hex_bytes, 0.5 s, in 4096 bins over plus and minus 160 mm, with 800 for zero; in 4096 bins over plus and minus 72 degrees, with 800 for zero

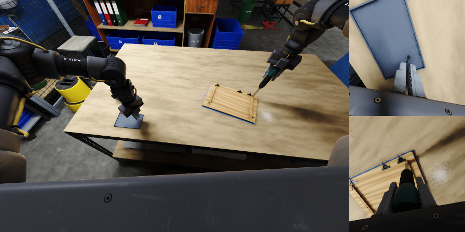R 504 403 512, 0 100 1, 81 0 -58, 36. L -210 546 351, 0 100 0, 62 0 78, 6. Base. Camera 582, 0 84 54, 100 0 0

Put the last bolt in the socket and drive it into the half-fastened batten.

8027FF79B800800800FE481880188D7FE802844ED4800800800
